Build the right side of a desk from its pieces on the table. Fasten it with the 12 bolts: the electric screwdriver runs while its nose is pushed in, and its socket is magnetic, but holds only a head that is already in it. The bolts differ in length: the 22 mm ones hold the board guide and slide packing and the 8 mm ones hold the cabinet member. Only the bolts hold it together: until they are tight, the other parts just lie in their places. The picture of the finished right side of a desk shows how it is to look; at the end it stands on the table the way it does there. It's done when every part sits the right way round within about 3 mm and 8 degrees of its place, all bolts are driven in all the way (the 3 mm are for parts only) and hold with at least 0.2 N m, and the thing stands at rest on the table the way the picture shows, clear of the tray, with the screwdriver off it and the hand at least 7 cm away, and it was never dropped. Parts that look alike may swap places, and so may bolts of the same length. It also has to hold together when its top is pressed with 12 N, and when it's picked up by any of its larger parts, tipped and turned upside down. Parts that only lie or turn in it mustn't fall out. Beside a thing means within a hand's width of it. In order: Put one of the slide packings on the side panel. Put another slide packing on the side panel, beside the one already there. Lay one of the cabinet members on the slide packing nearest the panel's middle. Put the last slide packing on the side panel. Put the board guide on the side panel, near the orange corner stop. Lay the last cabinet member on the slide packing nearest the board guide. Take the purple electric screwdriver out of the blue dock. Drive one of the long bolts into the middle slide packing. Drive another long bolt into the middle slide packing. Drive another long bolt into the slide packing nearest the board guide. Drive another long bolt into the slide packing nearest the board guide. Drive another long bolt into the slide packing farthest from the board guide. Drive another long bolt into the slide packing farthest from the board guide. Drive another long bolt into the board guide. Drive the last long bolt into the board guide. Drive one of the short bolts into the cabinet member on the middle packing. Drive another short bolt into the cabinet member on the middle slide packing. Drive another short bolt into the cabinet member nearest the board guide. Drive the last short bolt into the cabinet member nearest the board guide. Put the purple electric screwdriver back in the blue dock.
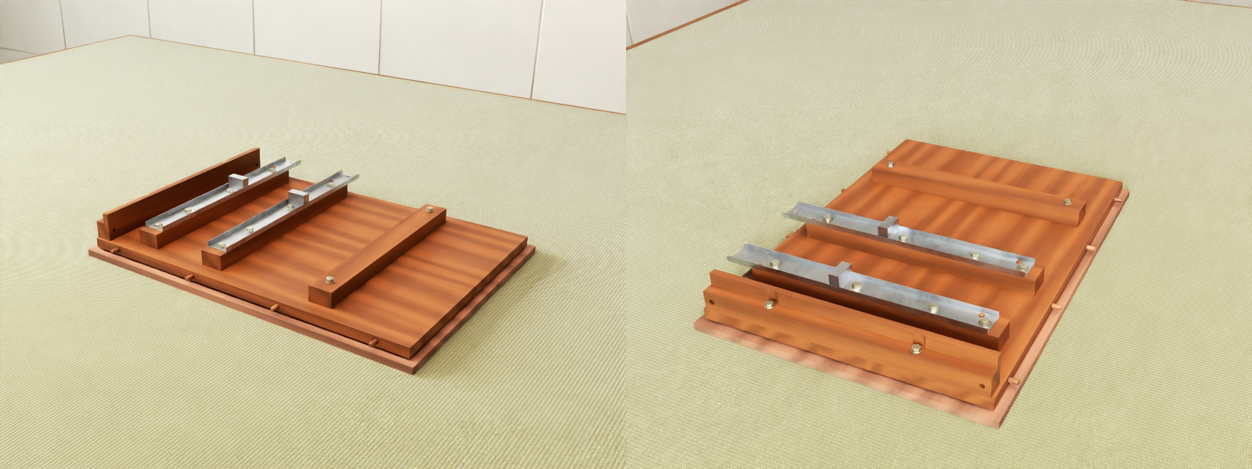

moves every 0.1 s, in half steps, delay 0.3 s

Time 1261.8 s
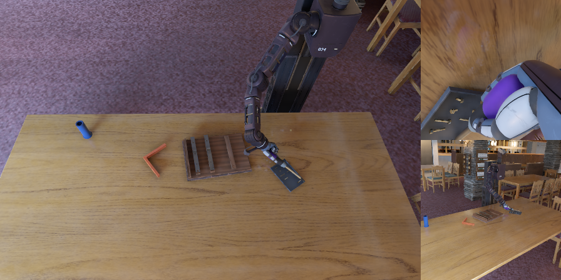C559 R584790396563539432531567567021t513523604i520555604m505558604r492536547l482535543e556730471

R506478482520494506500
hold
R506496494504498502500
Ri499496499
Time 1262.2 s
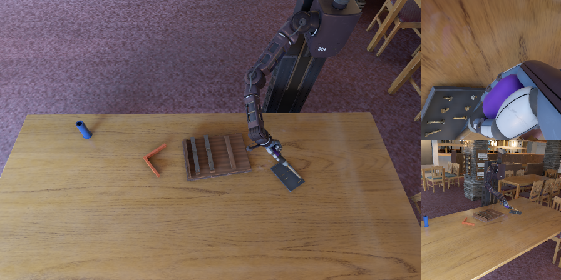C559 R586785396558552437531557576021t513522604i520555604m505558604r492536547l482535543e557725466

hold
hold
hold
R506498500
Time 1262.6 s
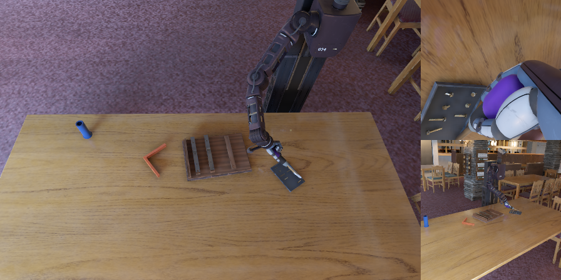C559 R585784395558554439530555578021t513523604i519555604m505558604r492536547l482535543e558724465

R502496502e496492498
R498494504t499514496
R494488506
R490484510m501491497e480484504
R490478512502500500500
